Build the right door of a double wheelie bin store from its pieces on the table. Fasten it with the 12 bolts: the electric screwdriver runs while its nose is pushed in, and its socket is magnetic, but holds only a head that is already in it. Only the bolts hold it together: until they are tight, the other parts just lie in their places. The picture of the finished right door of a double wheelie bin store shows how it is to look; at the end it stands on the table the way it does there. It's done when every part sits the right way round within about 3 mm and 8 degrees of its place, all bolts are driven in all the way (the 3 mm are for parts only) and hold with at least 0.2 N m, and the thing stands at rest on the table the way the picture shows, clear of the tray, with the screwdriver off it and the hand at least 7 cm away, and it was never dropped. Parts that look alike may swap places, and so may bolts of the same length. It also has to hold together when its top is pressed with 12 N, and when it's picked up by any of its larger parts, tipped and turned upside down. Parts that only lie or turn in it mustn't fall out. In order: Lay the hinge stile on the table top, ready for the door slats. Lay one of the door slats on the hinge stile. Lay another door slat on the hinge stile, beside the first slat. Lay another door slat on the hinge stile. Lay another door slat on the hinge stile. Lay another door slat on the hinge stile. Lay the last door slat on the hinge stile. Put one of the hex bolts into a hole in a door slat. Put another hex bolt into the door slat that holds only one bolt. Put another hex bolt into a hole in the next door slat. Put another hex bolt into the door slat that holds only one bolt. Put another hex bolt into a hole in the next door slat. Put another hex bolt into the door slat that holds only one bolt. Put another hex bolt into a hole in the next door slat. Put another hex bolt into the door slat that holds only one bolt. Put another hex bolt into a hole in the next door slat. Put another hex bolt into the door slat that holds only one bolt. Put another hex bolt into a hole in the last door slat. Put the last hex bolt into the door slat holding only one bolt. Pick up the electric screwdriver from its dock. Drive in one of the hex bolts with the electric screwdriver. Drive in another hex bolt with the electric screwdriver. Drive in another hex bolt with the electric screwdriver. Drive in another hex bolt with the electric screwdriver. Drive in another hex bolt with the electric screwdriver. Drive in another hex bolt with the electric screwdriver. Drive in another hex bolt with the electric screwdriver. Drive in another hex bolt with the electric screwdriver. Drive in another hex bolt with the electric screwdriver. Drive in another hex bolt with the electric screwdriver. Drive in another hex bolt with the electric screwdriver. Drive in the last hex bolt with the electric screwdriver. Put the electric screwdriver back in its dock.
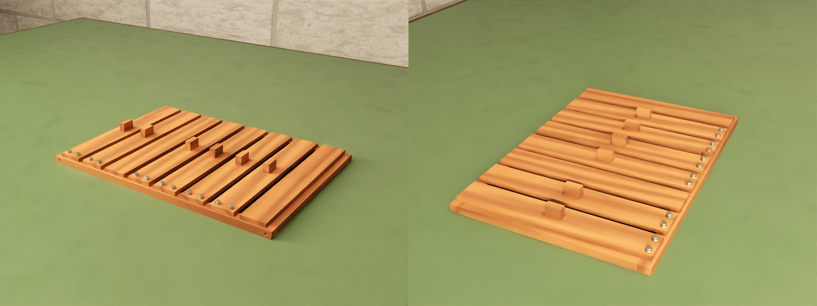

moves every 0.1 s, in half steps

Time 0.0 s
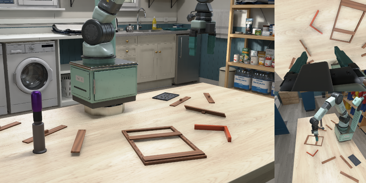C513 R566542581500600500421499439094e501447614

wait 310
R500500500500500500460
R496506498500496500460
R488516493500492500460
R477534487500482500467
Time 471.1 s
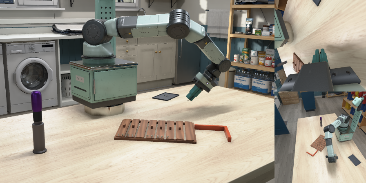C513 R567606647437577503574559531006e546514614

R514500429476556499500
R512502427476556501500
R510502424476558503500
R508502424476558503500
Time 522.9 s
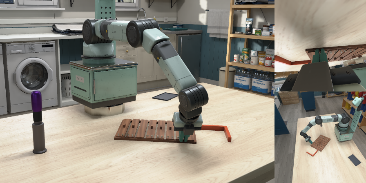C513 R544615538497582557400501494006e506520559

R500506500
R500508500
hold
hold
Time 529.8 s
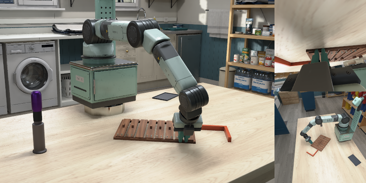C513 R544616539496582557400500494010e507521559

hold
hold
hold
hold
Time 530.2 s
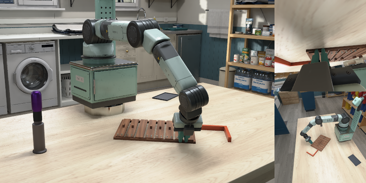C513 R544616539496582557400500494010e507521559

hold
hold
hold
hold
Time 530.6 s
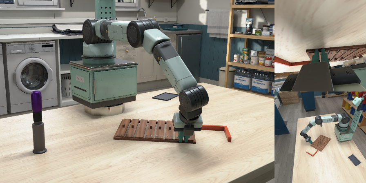C513 R544616539496582557400500494010e507521559

hold
hold
hold
R500498500
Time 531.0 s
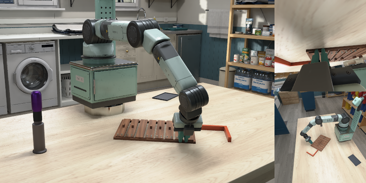C513 R544616539496582557400500494010e507521559

R500494498
R498488496
R496474494
R496458492500500500540
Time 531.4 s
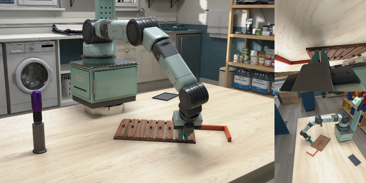C513 R544613538496582557400500494010e506518559

R493440490500500500540
R489422489498500500540
R482408493498502500540
R480402497498502500529
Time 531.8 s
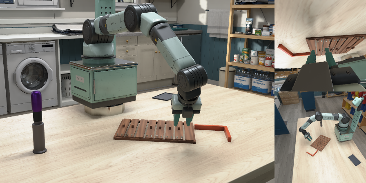C513 R542597536497583556400500494041e503504559

R484400497498500500500
R486398497498500500500
R480402497498500500500e471432514
R474404497498500500500
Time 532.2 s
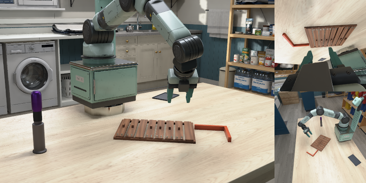C513 R538575535498584554400500495056e498487563

R472404496498502500500
R468406498496502500500
R456418496494502502500
R440438491492504502500
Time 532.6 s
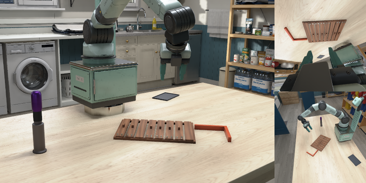C513 R530555534498586551400500496056e491473569

R422462490490504499500
R408480489488506499500
R402492489488506501500
R403500487488508501500
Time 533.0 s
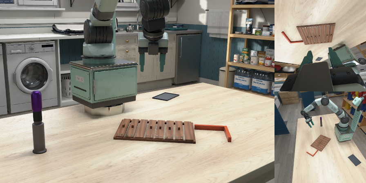C513 R511549532500590543400500500056e481462574

R401504482486510501500
R403504483486510501500
R401502484486510501500
R399500486486510503500
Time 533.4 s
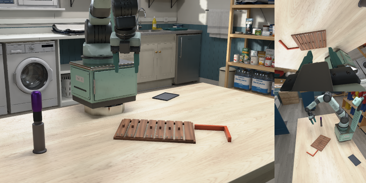C513 R490550528503594534400501508056e471455578

R395500484486510503500
R403500485488510501500
R398498488488510503500
R400496492486510503500
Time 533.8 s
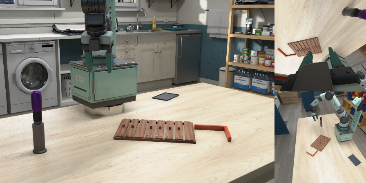C513 R468550525504597524401500516056e463451581

R396498490486512503500
R398500488486512503500
R395500488486510505500
R396504488488508505500
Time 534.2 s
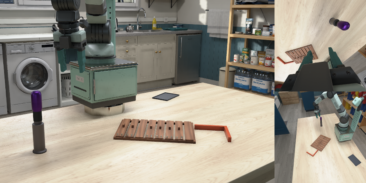C513 R445550523503599513403500524056e455449584

R400512488488508503500
R407522487488508503500
R415536487488508505500
R427540488490506505500
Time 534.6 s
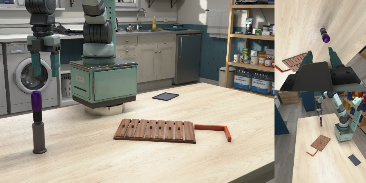C513 R424555520501600504405500530056e447451582

R450530491494504504500
R470518494496502502500
R488508497
hold
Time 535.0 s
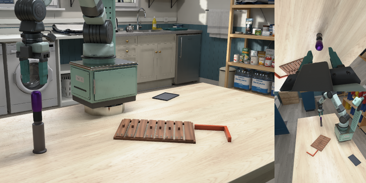C513 R416559519500600500405499531056e444454579

hold
hold
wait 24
R502502500500500500503
R502512498
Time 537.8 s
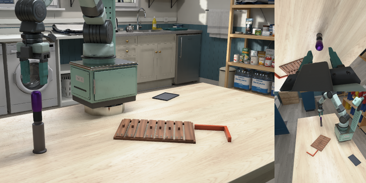C513 R417560519499600500405499531059e444454579

R502526498500500500492
R504544498
R504560498
R502570500
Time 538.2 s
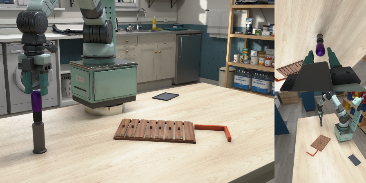C513 R418571518500600501405499531048e443458575

R502572500
R502566498
R500554496
R498534496
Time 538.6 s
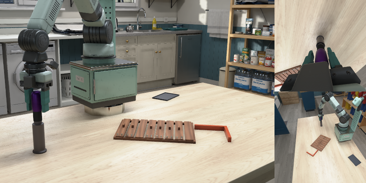C513 R418584518500600501405499531048e441465568

R500516498
hold
hold
R500500500500500500460
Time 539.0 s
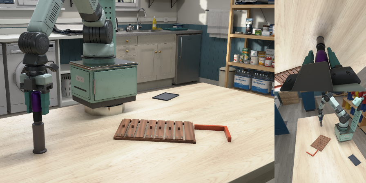C513 R418585518500600500405500531048e441466567

R500500500500500500460
R500500500500500500460
R502500500500500498465
R504498500500500498500
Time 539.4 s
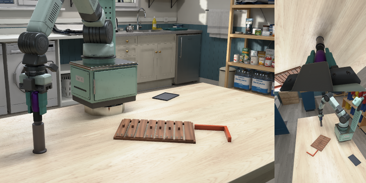C513 R417585518499600500405499531034e441466567

hold
hold
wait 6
R504494500
R502484500
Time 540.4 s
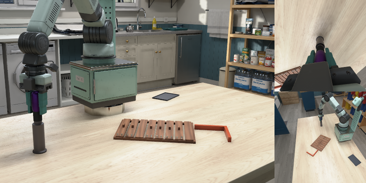C513 R417585518499600500405499531034e441466567

R502470500
R500458498
R500442498
R498428500
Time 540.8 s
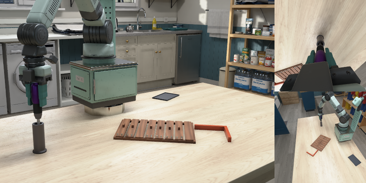C513 R418576518500600501405500531034e442461571

R500418502
R504416504
R516432507500494500500
R533454512500488500500
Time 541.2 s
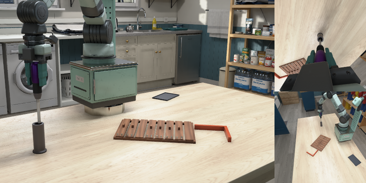C513 R419559519500600500405500530034e445453580

R557484525500482500500
R578504536500476500500
R586516541500472500500
R588520539500470500500
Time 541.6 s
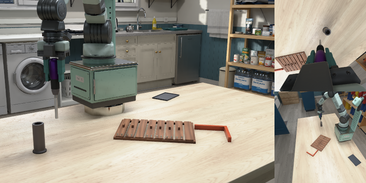C513 R434559526500600500401500513034e451448586

R594524537502466500500
R592526535502466500500
R590526535500466500500
R590528537500464498500
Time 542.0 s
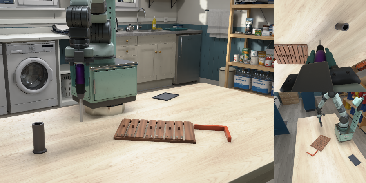C513 R454565534499600500401499487034e458446589

R590526537500462498500
R586520537500462500500
R588518539500462500500
R584520539500464500500
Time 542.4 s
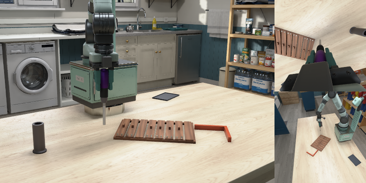C513 R474570543499600500409500459034e465446590

R566518532500472500500
R547514525502480500500
R525506511500490498500
hold
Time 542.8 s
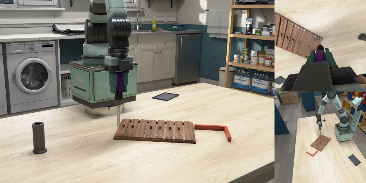C513 R485574548500600500416500445034e470447589

R500498500500500500500
hold
hold
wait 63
R500502502
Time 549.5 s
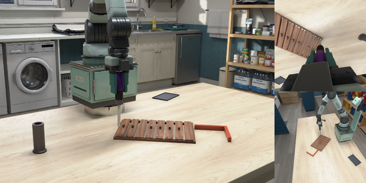C513 R485574548500600500416500445034e470447589

R498506502
R496512502
R494520500
R494522500
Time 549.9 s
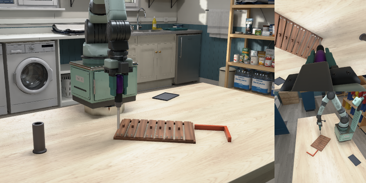C513 R484577548500600500416500445034e470448587

R498516500
R500510502
R500508502
R500508502
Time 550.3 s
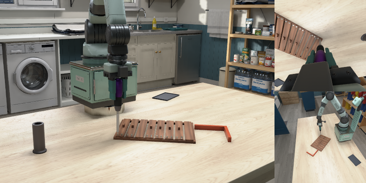C513 R484580549500600500416500445034e471450585

R500504500
R500502500
R498502498
hold
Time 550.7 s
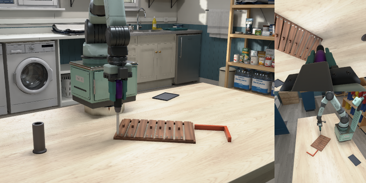C513 R484581548500600500417500445034e471451584

hold
hold
hold
hold
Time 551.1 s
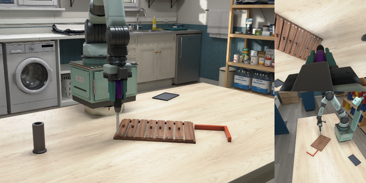C513 R483581548500600500416500445034e471451584

hold
hold
hold
hold
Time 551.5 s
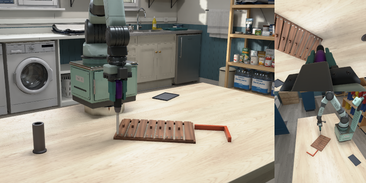C513 R483581548500600500416500445034e471451584

hold
hold
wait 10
R500502500
R500504500
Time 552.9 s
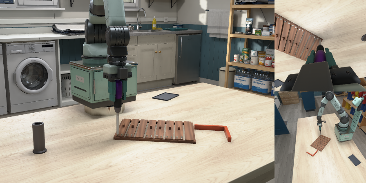C513 R484581548500600500416500445034e471451584

R500508498
R500510498
R500510498
hold
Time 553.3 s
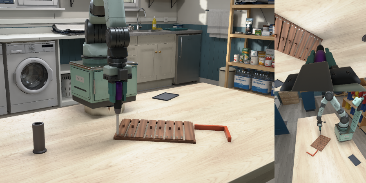C513 R484582548500600500416500445034e471451583

R500506500
hold
R502508500
hold
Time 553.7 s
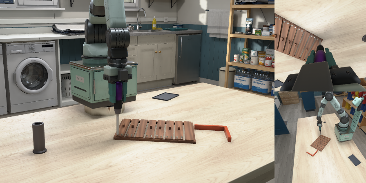C513 R484583548499600500416500445034e471452583

R500506500
R500508500
hold
R500508500
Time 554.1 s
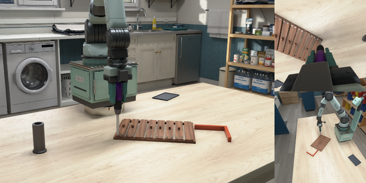C513 R484583548500600501416500445034e471452582

hold
R500508500
R500508502
R502508502
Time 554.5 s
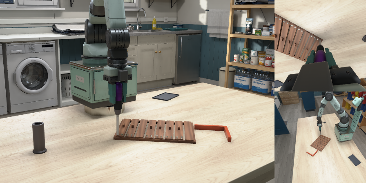C513 R484583548500600500416500445034e471452582

hold
R500508500
hold
R500508502
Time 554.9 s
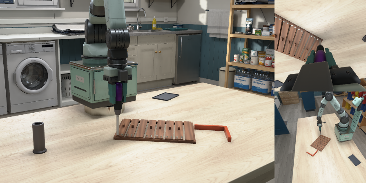C513 R484583548500600500416500445034e471452582

hold
hold
R502508502
R502510502
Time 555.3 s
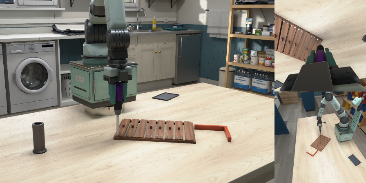C513 R484583548499600500416499445034e472452582

hold
R500510502
hold
R500510502
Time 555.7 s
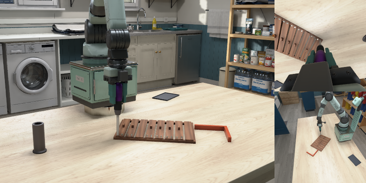C513 R484584548500600500416500445034e472452582

hold
hold
hold
hold
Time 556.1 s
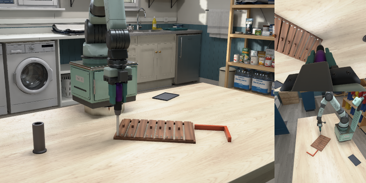C513 R484584548500600500416500445034e472452582

hold
hold
hold
hold
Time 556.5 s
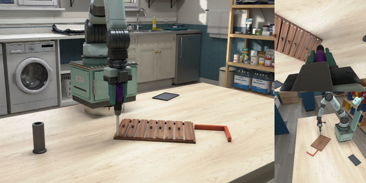C513 R484584548500600500417500445034e472452582

hold
hold
hold
hold
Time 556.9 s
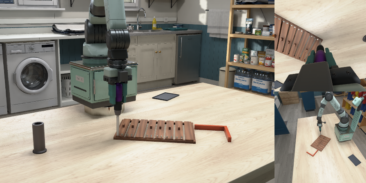C513 R484584548500600500416500445034e472452582

hold
hold
hold
hold
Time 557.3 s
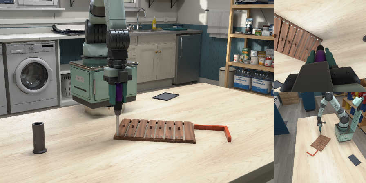C513 R484584548500600500416500445034e472452582

hold
hold
hold
hold
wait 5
